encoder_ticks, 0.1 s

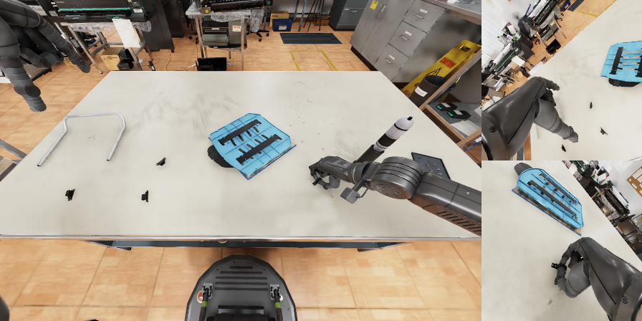R joints 49 78 -57 128 55 -44 27, 428 -259 763, 6 4 -100, 87 49 7, 0, tips 18 35 106, 19 54 107, 7 43 70, -10 40 61, -21 40 56. L joints 106 61 -42 115 86 -115 47, 416 303 1112, 0 0 -100, -100 0 0, 72, tips 15 12 123, 15 -105 124, 6 -44 75, -10 -40 66, -21 -39 59. Torso joints 180. Base. Camera 155 1 1252, 59 1 -81, 1 -100 0
2609,2941,1398,3507,2679,1547,2351,0,18,35,106,19,54,107,7,43,70,-10,40,61,-21,40,56,3256,2746,1575,3356,3021,741,2579,72,15,12,123,15,-105,124,6,-44,75,-10,-40,66,-21,-39,59,180,0,0,2048

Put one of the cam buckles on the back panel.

2617,2943,1403,3510,2691,1539,2347,1,18,37,105,20,52,106,7,43,67,-10,41,60,-21,40,55,3256,2746,1575,3356,3021,741,2579,72,15,12,123,15,-106,124,6,-44,75,-10,-40,67,-21,-39,60,180,0,0,2048
